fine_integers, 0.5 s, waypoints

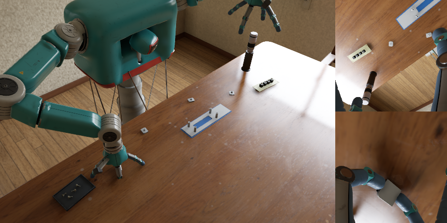R 383 -355 3, 0 1 -100, -89 46 0, 23, tips 0 -19 111, 88 0 115, 0 17 111, -88 0 115. L 462 227 384, 0 1 -100, 3 -100 -1, 126, tips 0 73 123, 96 0 108, 0 -73 123, -96 0 108. Base. Camera 917 -643 816, -52 52 -67, 70 71 1
38311,-35517,344,-16359,26810,99,2258,0,-1920,11064,8778,0,11479,0,1678,11096,-8802,0,11480,46237,22746,38433,-31308,-407,4,12610,0,7262,12319,9624,0,10824,0,-7275,12311,-9623,0,10825,0,0,0

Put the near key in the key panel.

38347,-35481,810,-16361,26811,100,765,0,-1788,10998,8772,0,11481,0,1478,10983,-8809,0,11441,46319,21939,37970,-31372,-340,11,10766,0,5976,12335,9654,0,10797,0,-5980,12333,-9652,0,10798,1,3,-6
